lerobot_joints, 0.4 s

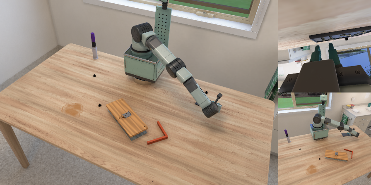R joints -59 98 22 26 31 86 55, 90 567 36, -86 5 -50, -6 -100 0, 24. Camera 1369 608 1160, -68 -32 -66, -44 90 1
{"j1.pos": -59.4, "j2.pos": 98.3, "j3.pos": 21.8, "j4.pos": 26.2, "j5.pos": 30.6, "j6.pos": 86.0, "j7.pos": 54.6, "grip.pos": 25}

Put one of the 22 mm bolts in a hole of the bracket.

{"j1.pos": -59.8, "j2.pos": 99.9, "j3.pos": 22.0, "j4.pos": 23.6, "j5.pos": 30.7, "j6.pos": 87.1, "j7.pos": 54.8, "grip.pos": 20}
